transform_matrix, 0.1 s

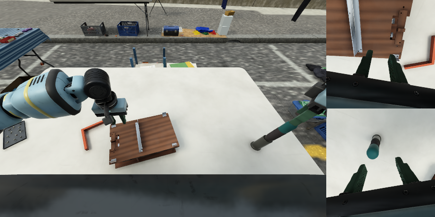R 384 -464 277, -1 0 -100, -61 79 0, 62. L 432 193 170, 1 0 -100, -8 100 0, 34. Base. Camera 159 0 605, 62 0 -78, 0 -100 0
right matrix: -0.795 -0.607 -0.006 0.384 -0.607 0.795 -0.001 -0.464 0.005 0.003 -1.000 0.277; gripper: 0.062
left matrix: -0.997 -0.082 0.006 0.432 -0.082 0.997 -0.004 0.193 -0.006 -0.005 -1.000 0.170; gripper: 0.034
base: 0.000 0.000 0.000

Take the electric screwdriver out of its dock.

right matrix: -0.858 -0.513 -0.006 0.384 -0.513 0.858 0.000 -0.484 0.005 0.003 -1.000 0.279
left matrix: -0.999 -0.038 -0.003 0.409 -0.038 0.999 -0.004 0.238 0.003 -0.004 -1.000 0.174
